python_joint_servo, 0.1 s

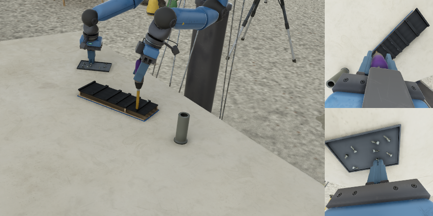R joints -2 0 74 -10 -83 134, 383 -244 18, -14 -17 -98, 77 -64 1, 2. L joints 14 -2 103 14 -86 -46, 475 259 167, 30 -18 -94, -53 -84 -1, 38. Torso joints 816. Base. Camera 1222 1280 735, -57 -67 -48, -79 61 9
right.servo_j([-0.031, 0.008, 1.289, -0.167, -1.446, 2.331])
right.gripper.move(0.002)
left.servo_j([0.249, -0.043, 1.793, 0.253, -1.501, -0.800])
left.gripper.move(0.038)
torso.move(0.816)
base.move(0.000, 0.000, 0.000)

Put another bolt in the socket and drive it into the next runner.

right.servo_j([-0.035, -0.026, 1.402, -0.141, -1.504, 2.311])
right.gripper.move(0.000)
left.servo_j([0.249, -0.044, 1.783, 0.252, -1.494, -0.804])
left.gripper.move(0.028)
